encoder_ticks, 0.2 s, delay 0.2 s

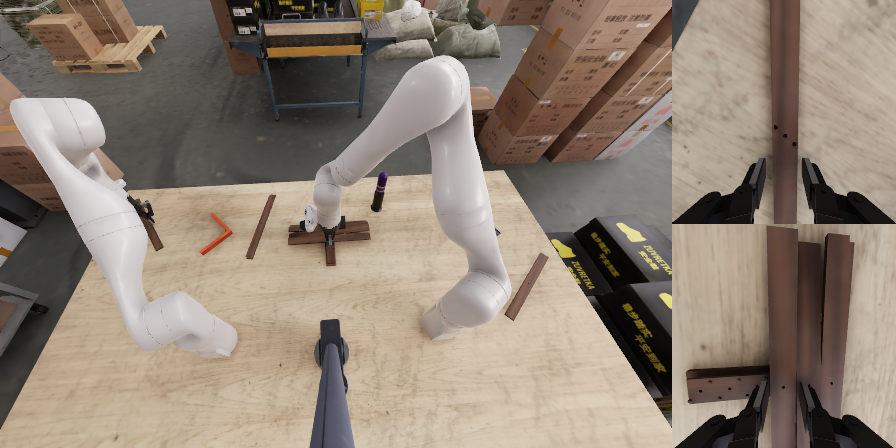R joints 36 39 -18 111 36 31 10, 381 -16 47, 14 0 -99, 99 0 14, 33. L joints -25 53 27 80 -27 53 24, 495 694 37, 0 1 -100, 58 -81 0, 38. Camera -89 -5 814, 56 -4 -83, -7 -100 0
2455,2491,1840,3311,2458,2399,2156,33,1761,2652,2357,2960,1741,2653,2317,38

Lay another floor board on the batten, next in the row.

2439,2459,1822,3312,2433,2430,2166,33,1761,2652,2357,2960,1741,2653,2317,38
